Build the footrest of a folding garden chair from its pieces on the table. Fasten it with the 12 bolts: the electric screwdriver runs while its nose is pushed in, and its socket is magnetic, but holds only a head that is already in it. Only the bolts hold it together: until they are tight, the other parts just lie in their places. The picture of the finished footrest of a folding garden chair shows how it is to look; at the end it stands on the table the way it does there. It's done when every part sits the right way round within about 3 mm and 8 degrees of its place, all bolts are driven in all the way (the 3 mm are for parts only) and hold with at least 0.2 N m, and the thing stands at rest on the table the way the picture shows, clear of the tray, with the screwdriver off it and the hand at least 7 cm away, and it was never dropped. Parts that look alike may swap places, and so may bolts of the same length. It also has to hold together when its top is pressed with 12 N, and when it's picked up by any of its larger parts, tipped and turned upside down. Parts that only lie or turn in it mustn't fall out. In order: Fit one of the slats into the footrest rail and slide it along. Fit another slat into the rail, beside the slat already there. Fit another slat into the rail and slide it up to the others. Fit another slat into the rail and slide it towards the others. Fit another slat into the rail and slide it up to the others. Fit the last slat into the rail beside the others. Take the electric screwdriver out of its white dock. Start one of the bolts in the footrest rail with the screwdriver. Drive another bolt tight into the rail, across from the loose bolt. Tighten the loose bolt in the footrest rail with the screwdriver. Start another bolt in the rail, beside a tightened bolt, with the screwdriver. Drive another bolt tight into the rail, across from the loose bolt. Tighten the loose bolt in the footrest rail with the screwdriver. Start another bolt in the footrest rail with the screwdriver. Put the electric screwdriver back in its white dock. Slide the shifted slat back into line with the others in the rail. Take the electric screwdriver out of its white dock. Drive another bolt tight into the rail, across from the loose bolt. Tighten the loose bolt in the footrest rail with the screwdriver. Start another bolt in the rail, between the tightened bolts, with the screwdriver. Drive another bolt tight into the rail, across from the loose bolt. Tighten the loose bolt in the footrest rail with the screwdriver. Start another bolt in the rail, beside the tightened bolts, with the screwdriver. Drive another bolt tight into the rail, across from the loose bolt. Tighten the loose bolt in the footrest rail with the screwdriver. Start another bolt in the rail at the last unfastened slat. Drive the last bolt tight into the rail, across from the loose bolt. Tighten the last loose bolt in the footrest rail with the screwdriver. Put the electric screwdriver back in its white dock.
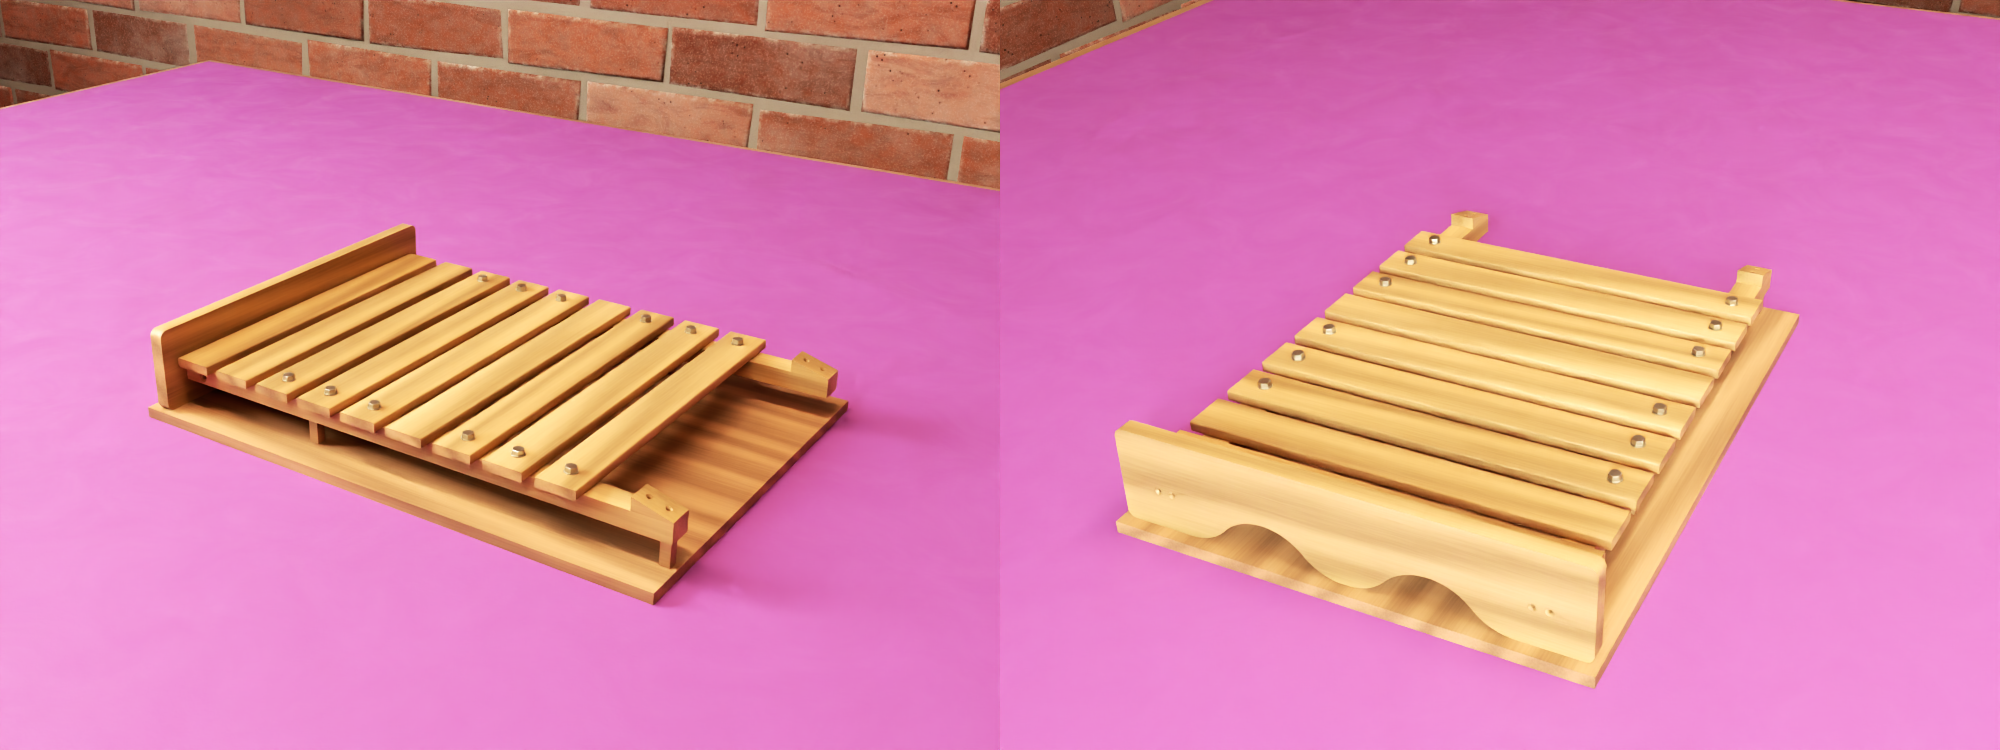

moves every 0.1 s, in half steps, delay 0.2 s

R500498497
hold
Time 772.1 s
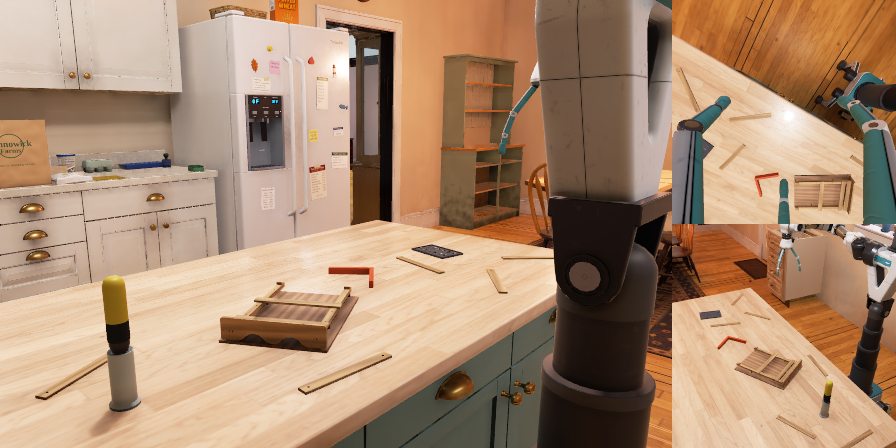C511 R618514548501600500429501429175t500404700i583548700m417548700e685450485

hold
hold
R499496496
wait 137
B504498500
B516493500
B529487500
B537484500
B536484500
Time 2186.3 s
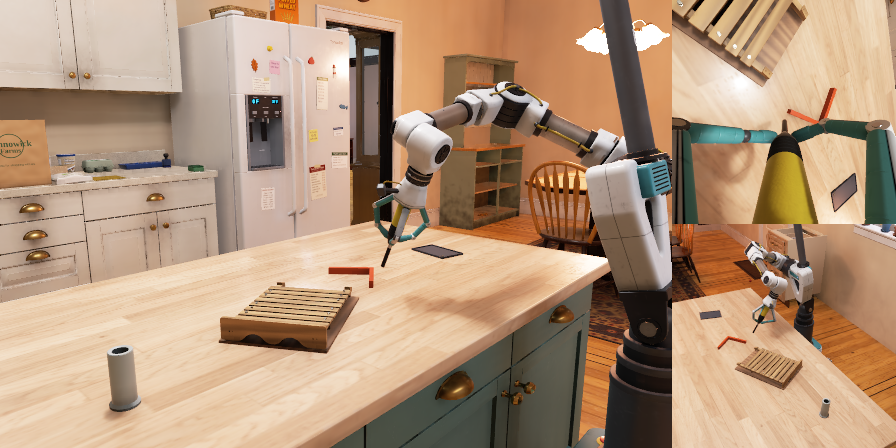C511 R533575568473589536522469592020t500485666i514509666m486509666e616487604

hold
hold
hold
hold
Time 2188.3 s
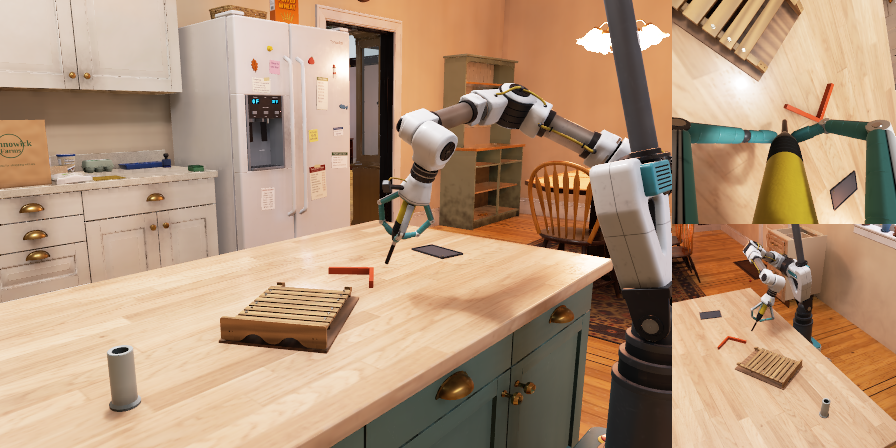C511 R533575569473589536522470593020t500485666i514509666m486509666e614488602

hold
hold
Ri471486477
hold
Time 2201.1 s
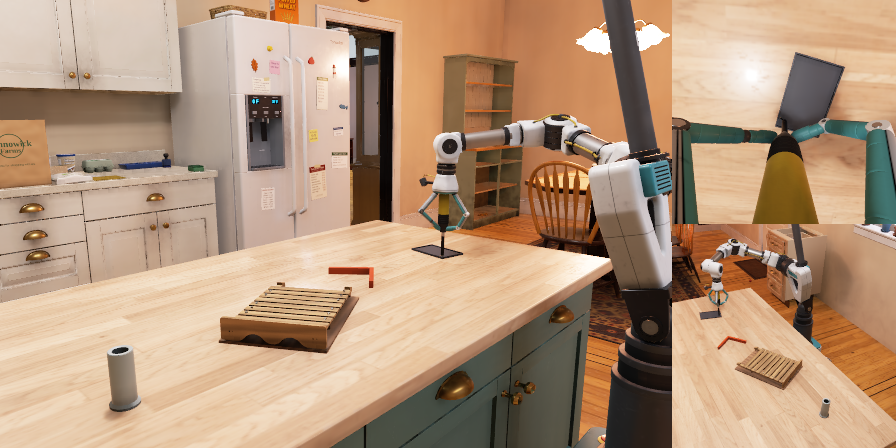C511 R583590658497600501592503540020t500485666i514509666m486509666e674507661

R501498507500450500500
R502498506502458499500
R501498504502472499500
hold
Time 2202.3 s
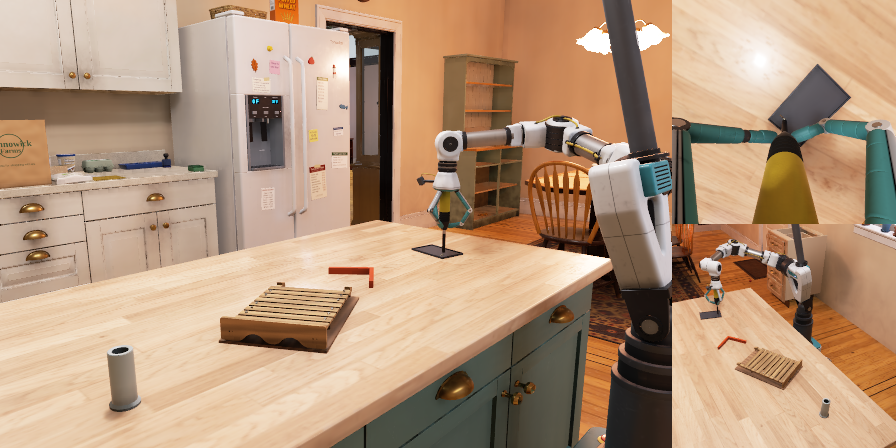C511 R585587659497600500571502570020t500485666i514509666m486509666e676508662

hold
hold
hold
hold
hold
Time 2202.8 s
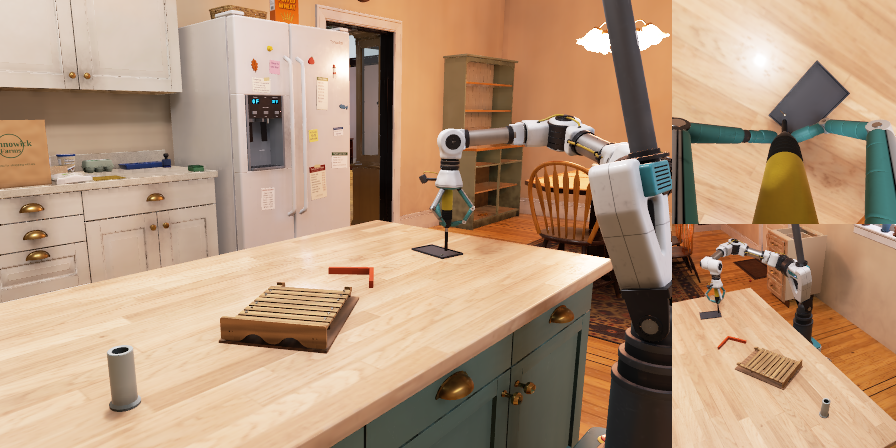C511 R586587659497600500571502570020t500485666i514509666m486509666e677507662

R500496497
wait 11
R504490499497500505500
R511480504492502512500
R520472511484506524500
R530468519476508537500
R538476523468510546500
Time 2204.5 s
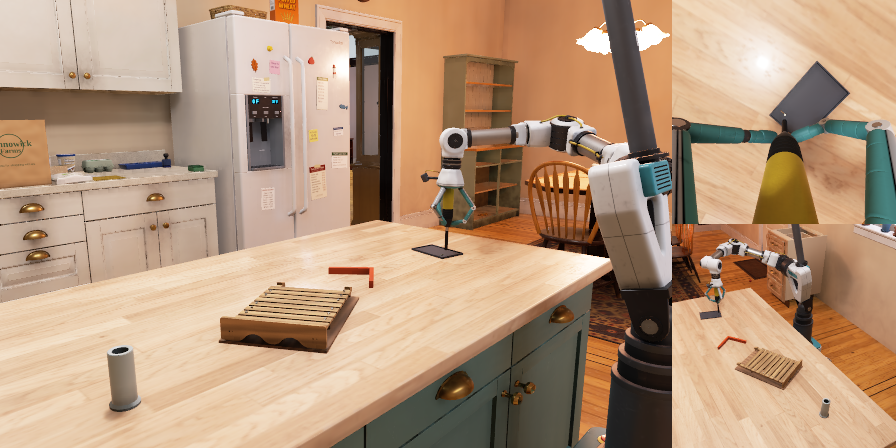C511 R587584660491600496572509569020t500485666i514509666m486509666e683509663

R542488524464512553500
R545502524459512554500
R542514524456512556500t500516490e641590489
R541528523455512555500
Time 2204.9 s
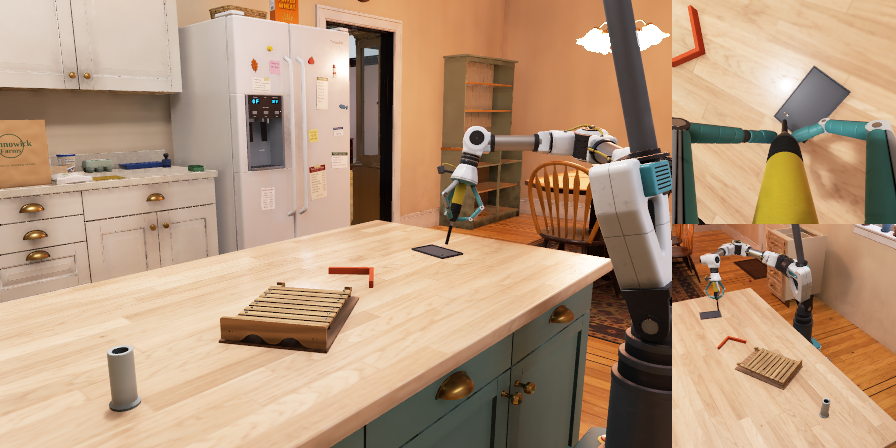C511 R592582663464590478568542560020t500485666i514509666m486509666e706520665

R537542521455512555500
R533552519456512554500
R529560518460510548500
R523560514467508539500
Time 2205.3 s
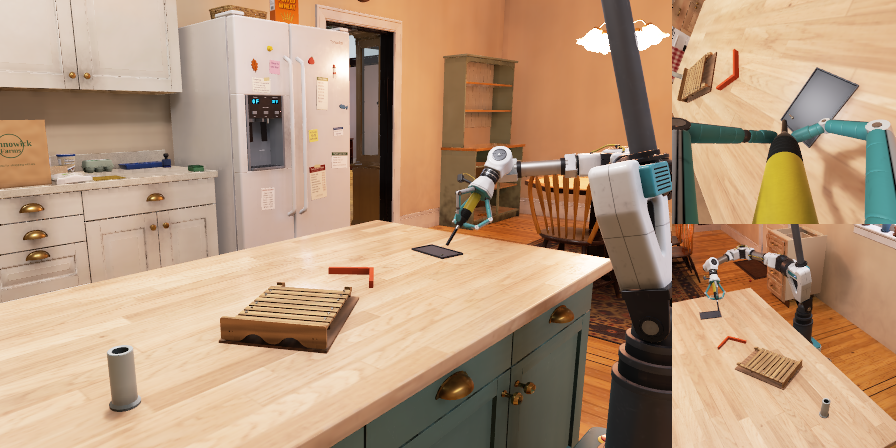C511 R596586665439570462555571543020t500485666i514509666m486509666e722531663

R516552510475506529500
R508536503484504519500
R506518500
hold
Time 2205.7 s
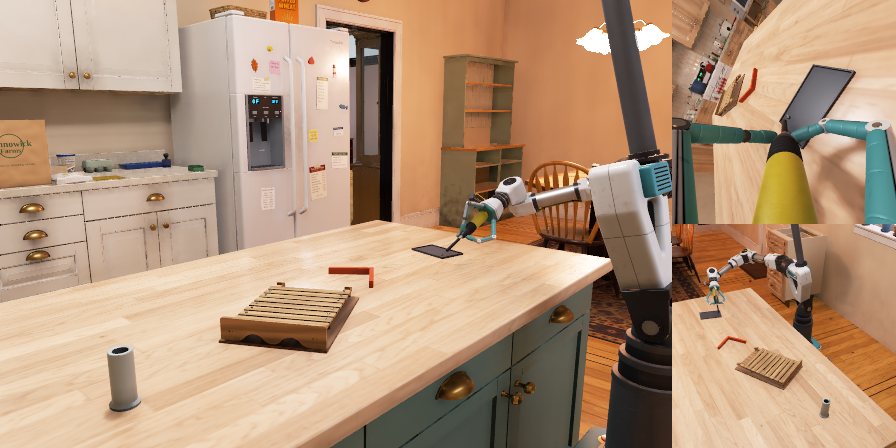C511 R598595667424545453538589524020t500485666i514509666m486509666e732544658

hold
hold
hold
hold
hold
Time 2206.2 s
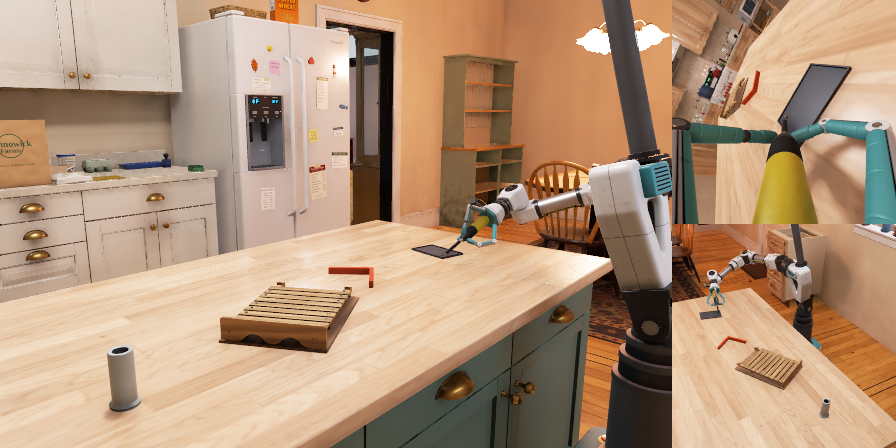C511 R599596667423543453537590523020t500485666i514509666m486509666e732545658

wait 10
R500496497503500500500
R499494498511494504500
R497494500519490507500
R496494501529484512500
R496496501536480514500
R497496503538478517500e487498503
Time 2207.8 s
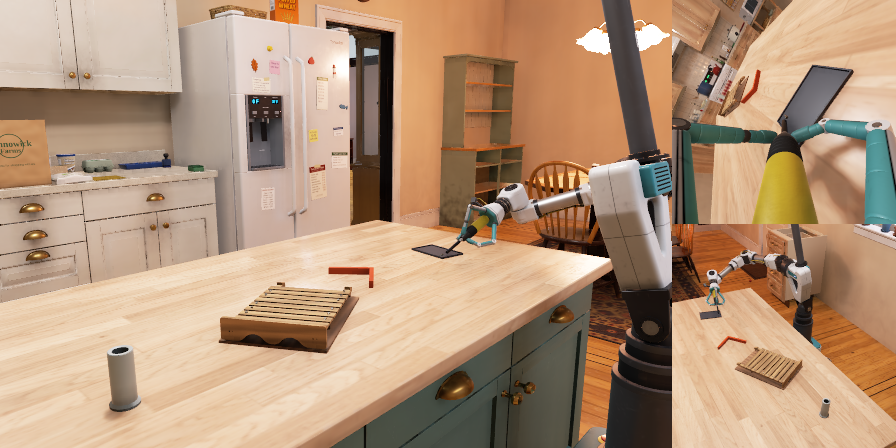C511 R598596667423544453533590530020t500485666i514509666m486509666e732545658

R497496503538478517500m525489481
R497496503532482512500
R497496500523486509500
R497496500
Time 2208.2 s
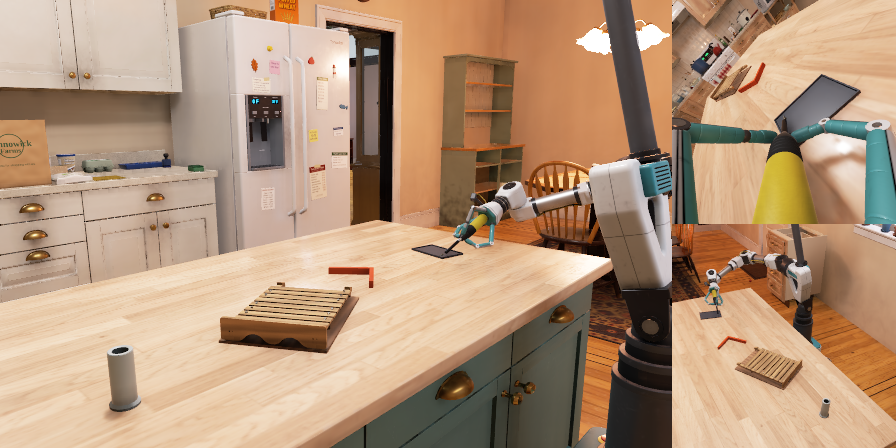C511 R598596668425546453519583552020t500485666i514509666m486509666e731545659

R500496497507496502500
hold
hold
hold
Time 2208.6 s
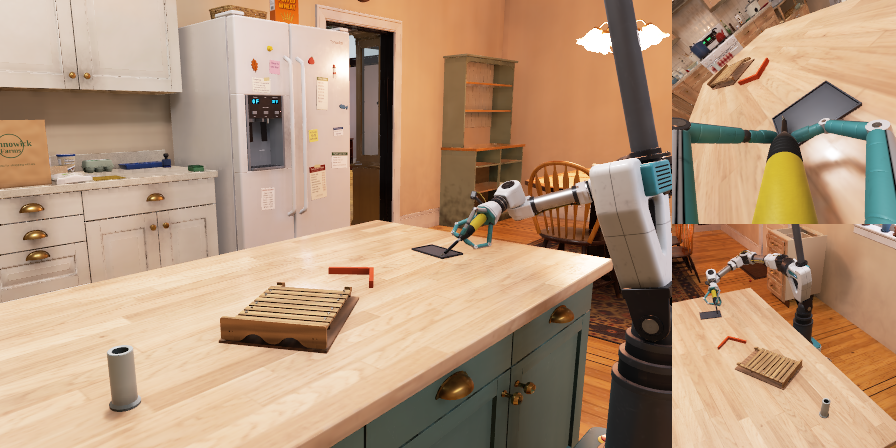C511 R597596668425547453514580559020t500485666i514509666m486509666e730545659

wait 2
R500498497
R500502497
R500504497
R500504497
R499504498i470486476
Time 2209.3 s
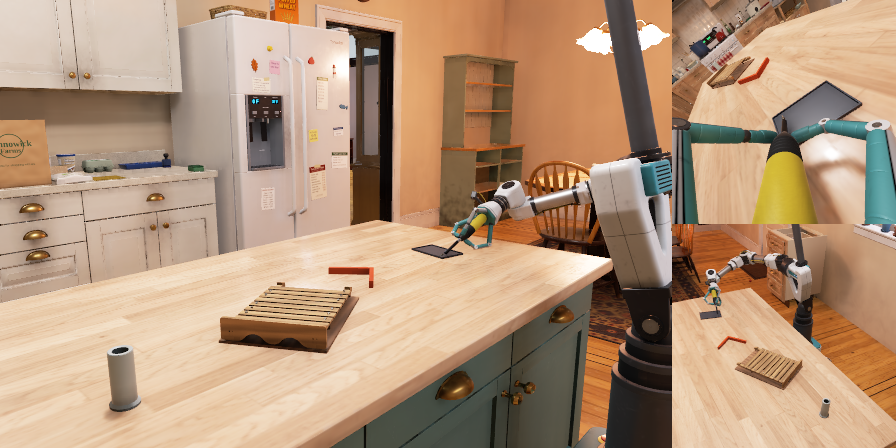C511 R597597668425547453514580559020t500485666i514509666m486509666e730545659

R500496497
hold
Ri471486477
hold
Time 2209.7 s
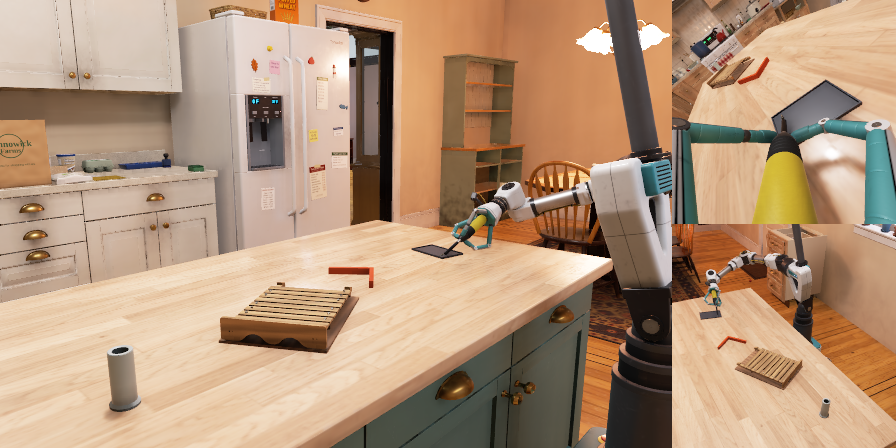C511 R597597668425547453513580559020t500484666i514509666m486509666e730546659

hold
hold
Ri470486476
hold
hold
Ri471486477
hold
hold
Ri471486476
Rt500516489
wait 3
R497496497
R496496495
R493496495
R491498492
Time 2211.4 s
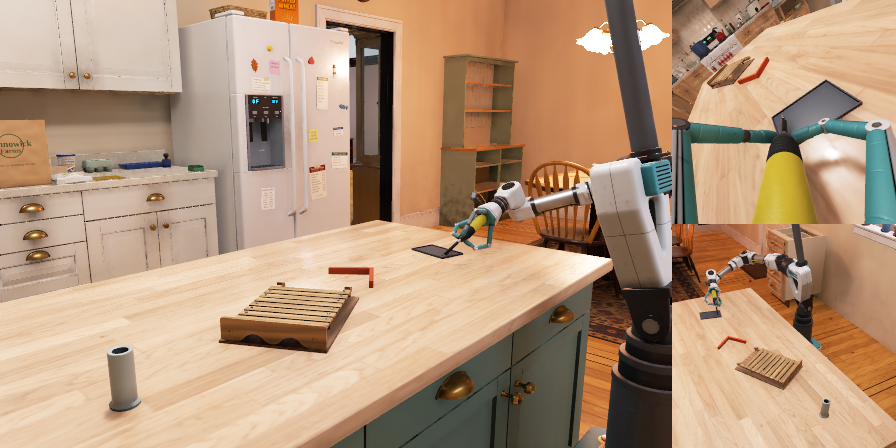C511 R597597668425547453514580559020t500485666i514509666m486509666e730545659

R489498491
R488498489
R488498489
R488496489
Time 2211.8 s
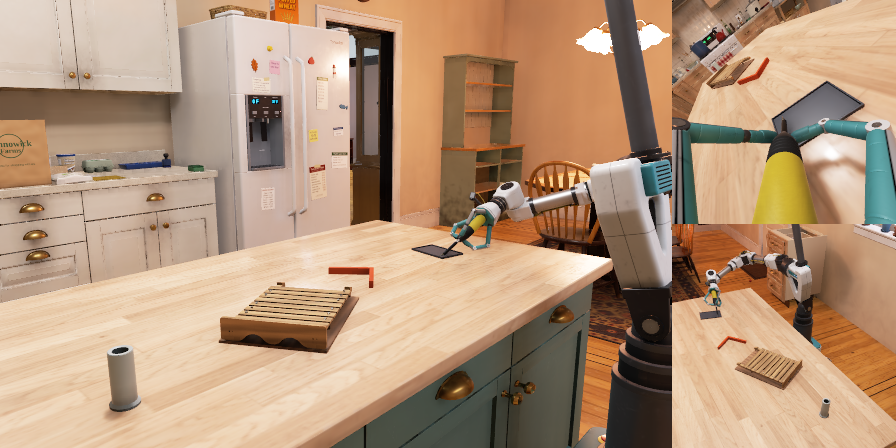C511 R596597668425547453514580559020t500485666i514509666m486509666e729546659

R489498491
R492498491
R493498492
R496498493
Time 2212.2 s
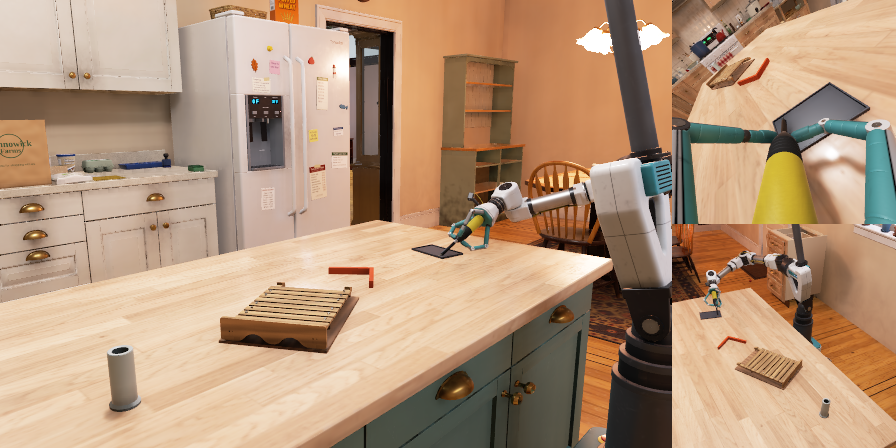C511 R594597666425547453514580559020t500484666i514509666m486509666e728546660

hold
hold
R502498499495504494500
R506498500488510489500i471486477
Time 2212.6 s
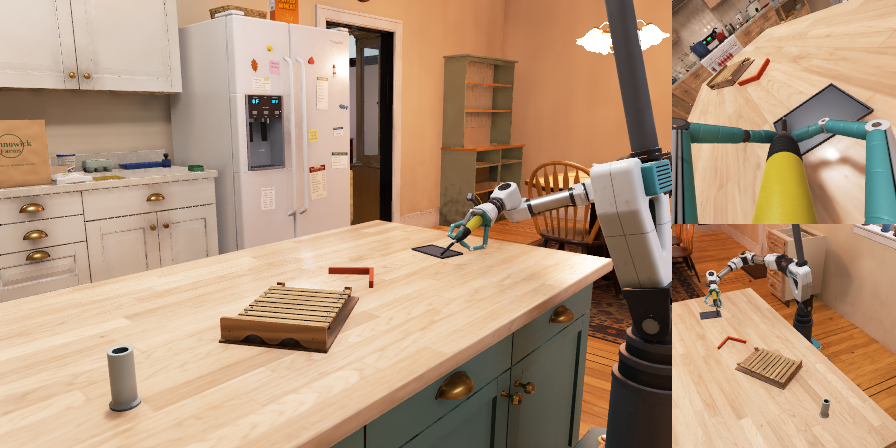C511 R593597666425547453513580559020t500484666i514509666m486509666e728546660

R507498502487512488500
R504496502i470486476
R499496498
R495496497
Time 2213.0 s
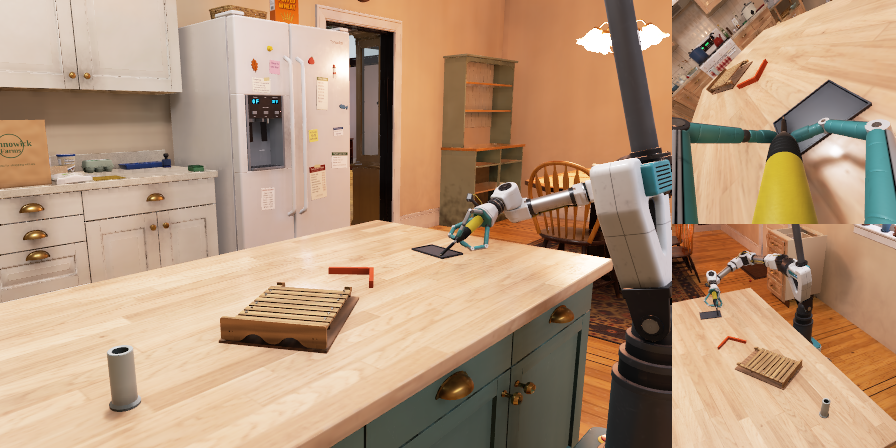C511 R594597666425547454519583553020t500484666i514508666m486508666e728546659

R493496495i471486477
R495496494
R495496494
R495494494i471486476
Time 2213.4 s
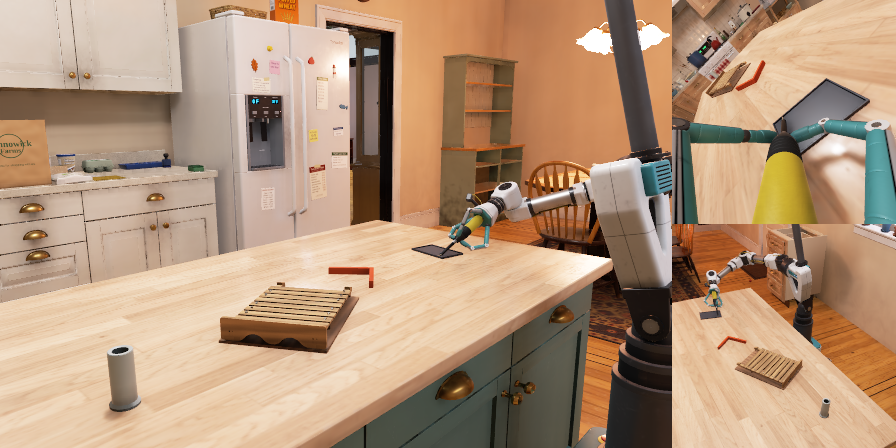C511 R593597666425547454521583552020t500484666i514508666m486509666e728546659

R496492493
hold
R498492494i471486477
hold
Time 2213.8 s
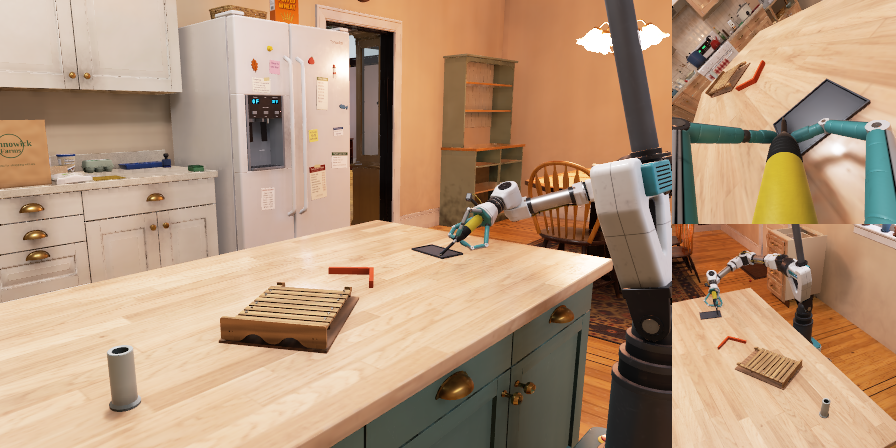C511 R593597666425548454521583552020t500485666i514509666m486509666e728546660

R503492500
R505490503
R510488502500500500500
R511484498
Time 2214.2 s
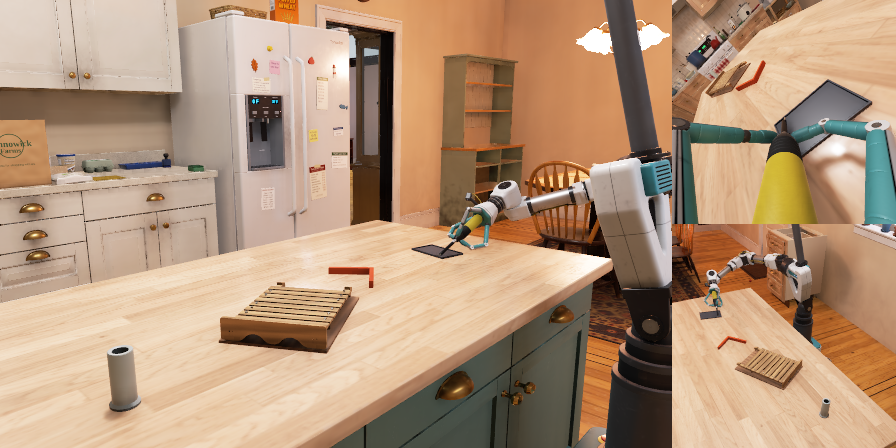C511 R593596666425548454521583552020t500485666i514509666m486509666e728545660

R512484492
R511486488
R509488489
R506492492
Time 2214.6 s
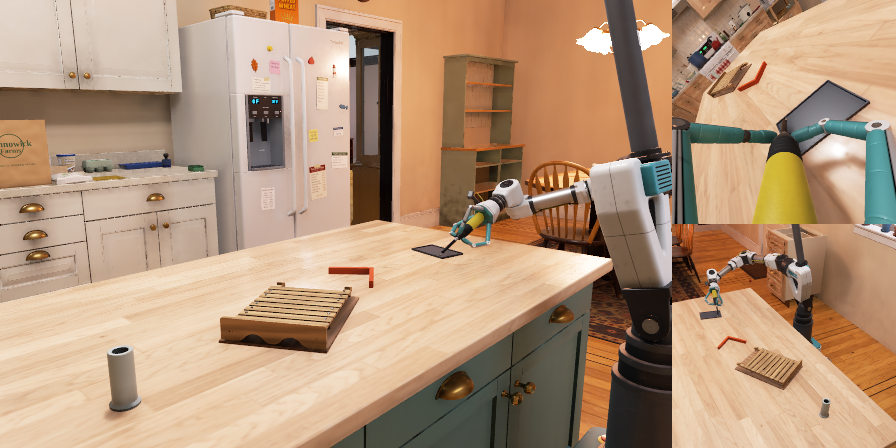C511 R595595666425547454521583552020t500485666i514509666m486509666e730545659

hold
hold
hold
hold
hold
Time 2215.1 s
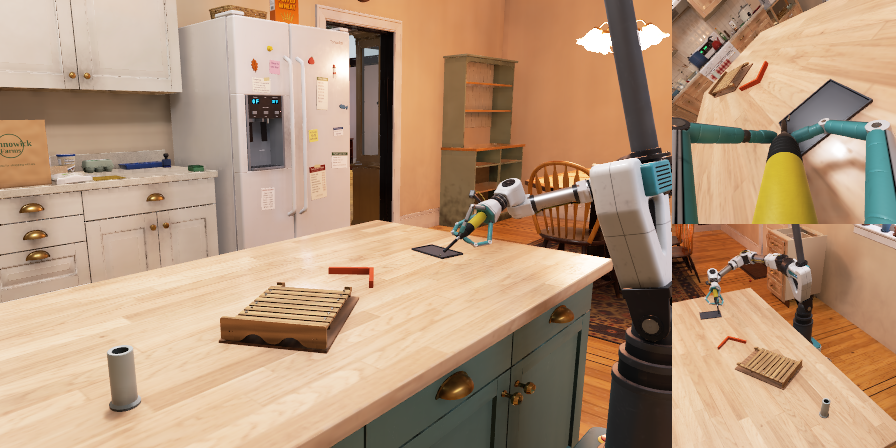C511 R596594665425547454521583552020t500485666i514509666m486509666e731544659

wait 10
Rt500516490
hold
hold
hold
hold
hold
hold
hold
R497486497508498493500
R493476492516494488500
R485460489530490479500
R481452484540486470500
R476448484549480462500e433436526
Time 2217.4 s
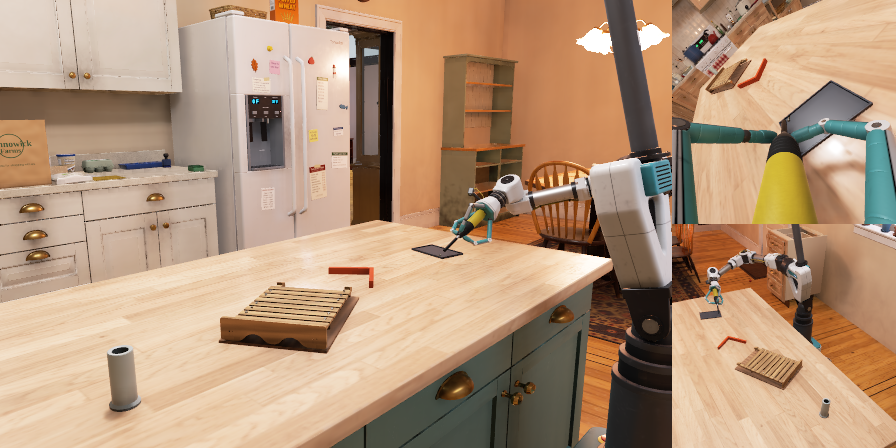C511 R595593665427552455522580556020t500485666i514509666m486509666e730543659

R470452484553476457500
R468458485554474456500i471485476
R467464483554472453500e381418521
R466472482552470450500
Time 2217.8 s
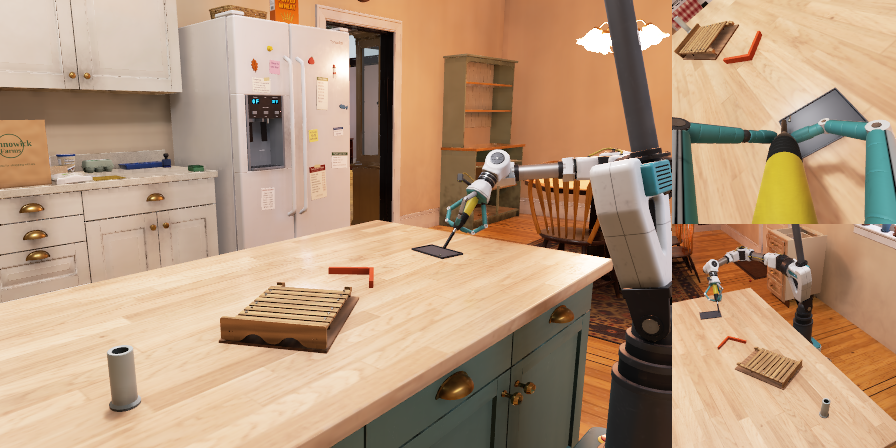C511 R592587663448579467528552580020t500485666i514509666m486509666e716531664

R463478479549470450500
R462488477543470449500
R465498478539472453500e361440486
R471502482530476461500
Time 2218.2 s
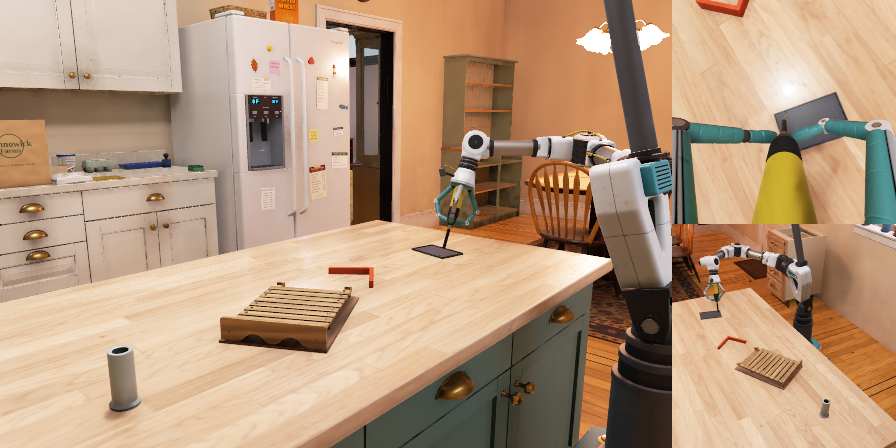C511 R588585661474595483524524594020t500485666i514509666m486509666e699521666

R480506486520482472500
R489502491512490484500
hold
R502496496
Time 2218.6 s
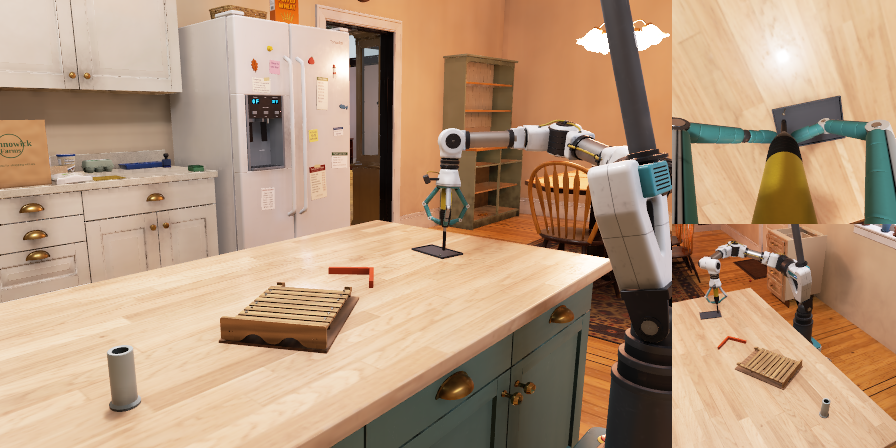C511 R585586660496600497514504599020t500484666i514509666m486509666e679512663

hold
hold
hold
hold
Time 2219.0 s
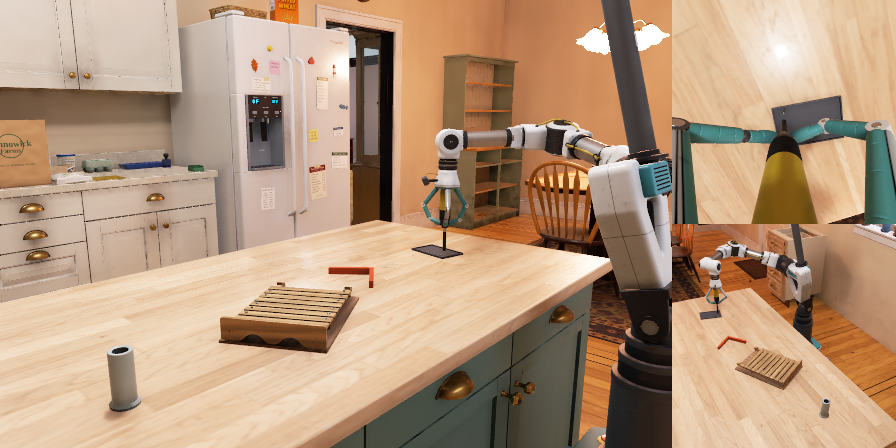C511 R585587660498600498513502599020t500484666i514509666m486509666e676511663

hold
Rm526488481
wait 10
R499496496500504500500
R495500494500508500500
R491502492500510500500
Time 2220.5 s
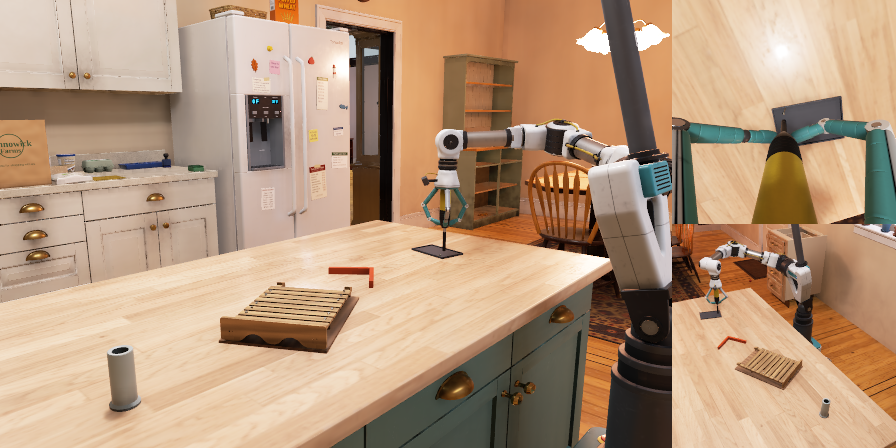C511 R585587660498600498514502599020t500484666i514508666m486509666e676511663

R491502492500512500500
R491500492500512500500
R492500491501512502500
R492500491501512502500
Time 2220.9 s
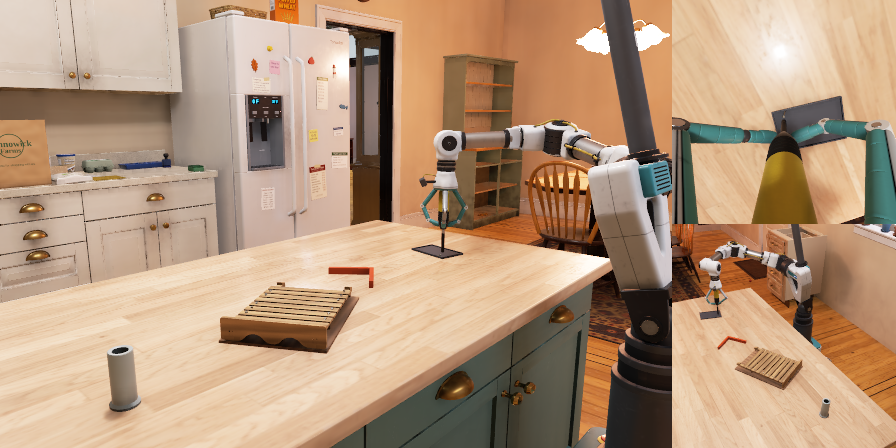C511 R583588659498600498520502598020t500484666i514508666m486509666e674512662

R491500492500512500500
R493500495500510500500
hold
R500500497
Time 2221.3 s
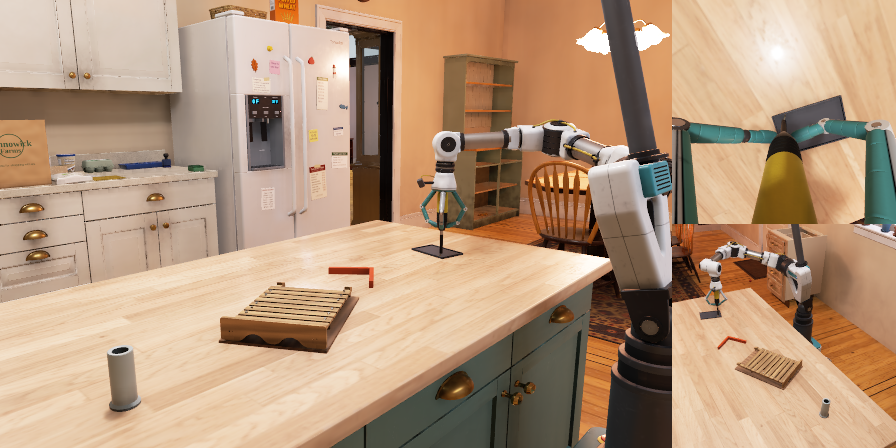C511 R582588658497600499527502596020t500484666i514508666m486509666e673512662

R500500497
R500502497m526488480
R500502497
R500500497
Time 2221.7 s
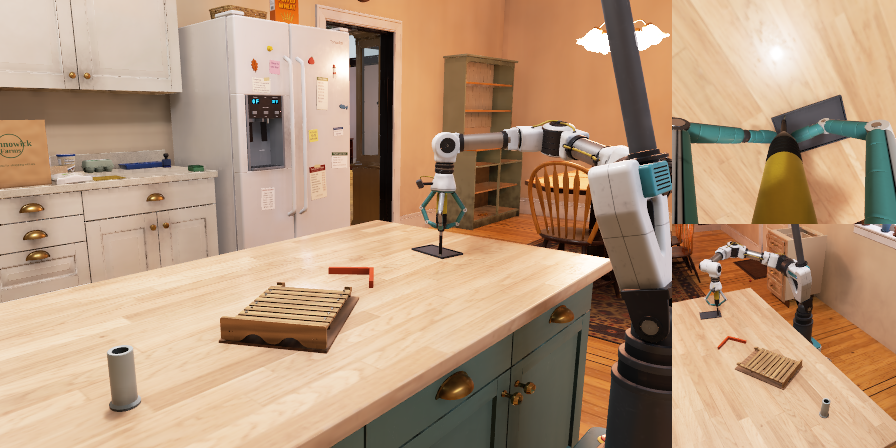C511 R582589658497600499528502596020t500484666i514508666m486509666e673512662

R500496497
Ri471486477
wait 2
Ri471485476
hold
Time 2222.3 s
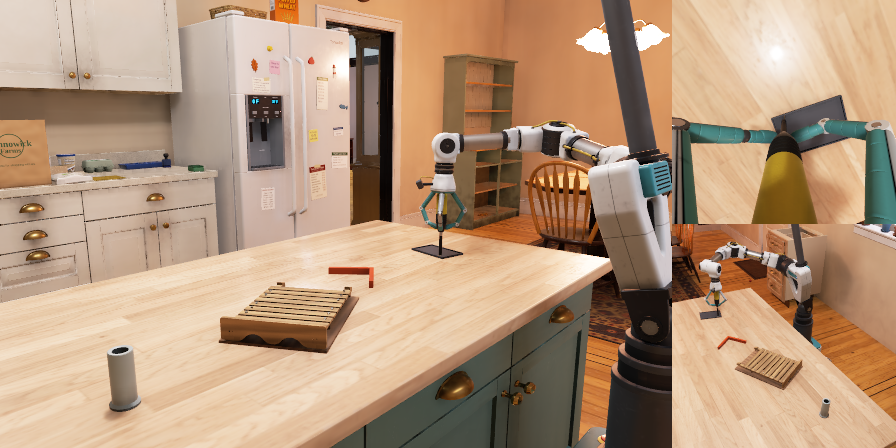C511 R582589658497600499528502596019t500484666i514508666m486509666e673512662

hold
R502496496500490500500i471486477
R505496496500476500500
R506496495500454500500
R509496495500434500500
R509496495500428500500
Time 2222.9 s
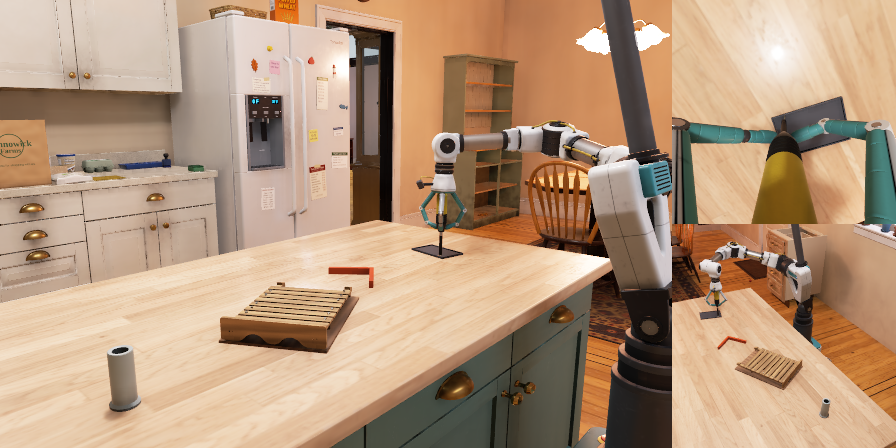C511 R582589658497600498520502598020t500484666i514509666m486509666e673513662

R507496496500436500500
R506496498500456500500
R503496497500476500500
R500494497
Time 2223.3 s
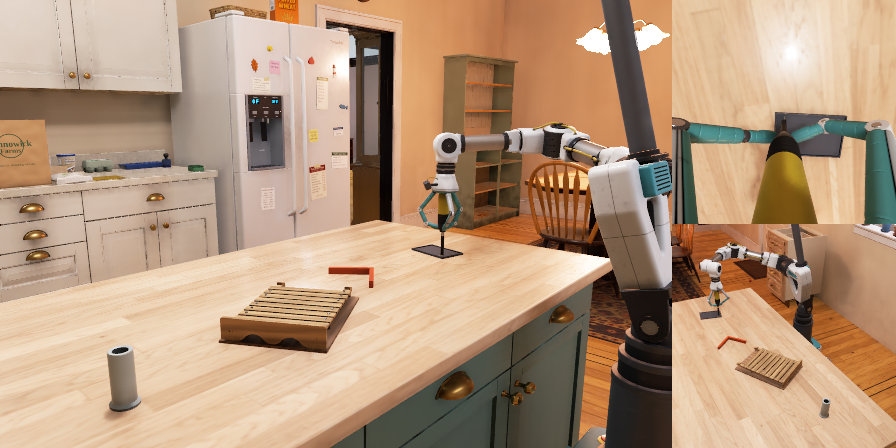C511 R583589658498600497485502599019t500484666i514509666m486509666e674514663

R500492497
R502488499
R506484500
R510482505
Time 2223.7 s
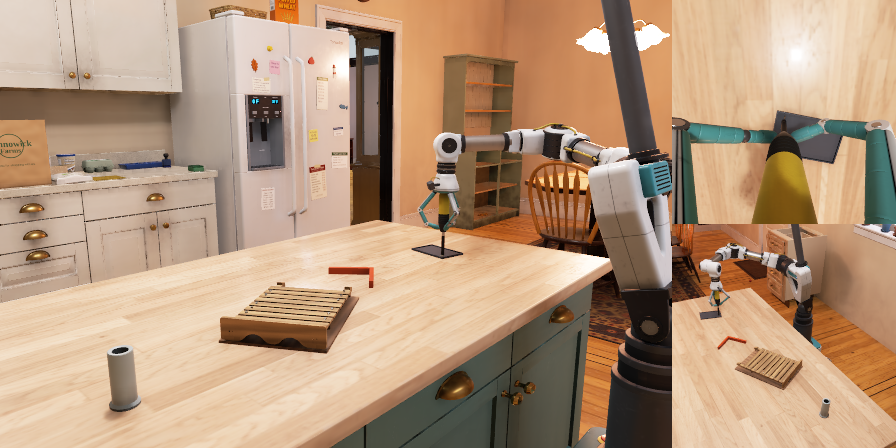C511 R584589658498600497475502597020t500484666i514509666m486509666e675514663

R512480508
R511484506
R507488505
hold
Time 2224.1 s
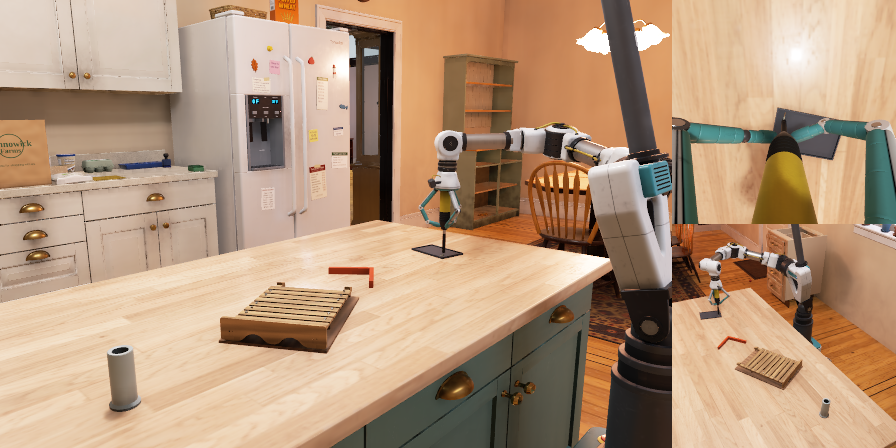C511 R585587659498600497475502597020t500484666i514509666m486509666e676514663

hold
R500494497
hold
hold
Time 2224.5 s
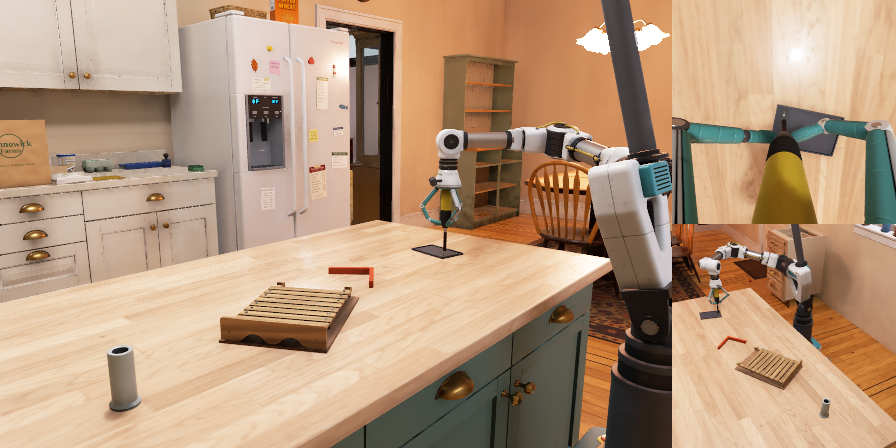C511 R586586660498600497475502597020t500484666i514509666m486509666e677514663

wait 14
R503492497500502503500
R507480499495510507500
R514466504491520514500e543500507
R521454509481532521500
R528450510474542528500
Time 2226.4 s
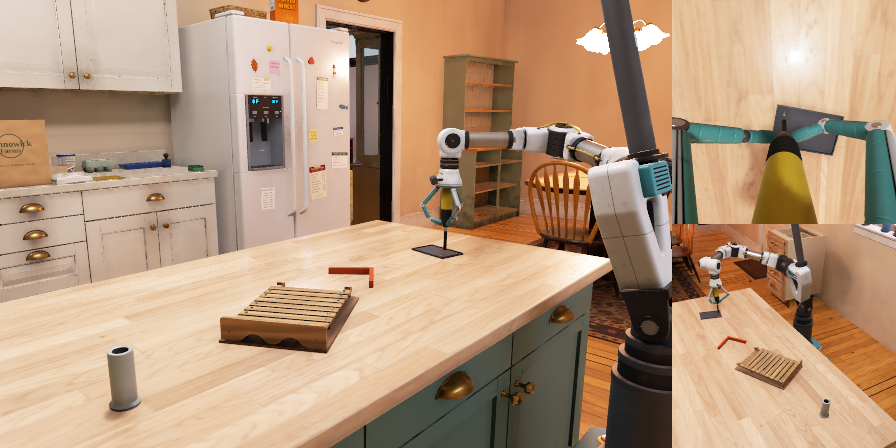C511 R586585660496600496478503597020t500484666i514508666m486509666e678514664

R532456515467548532500
R533468517462552533500
R533482517458554531500
R532496515454552529500
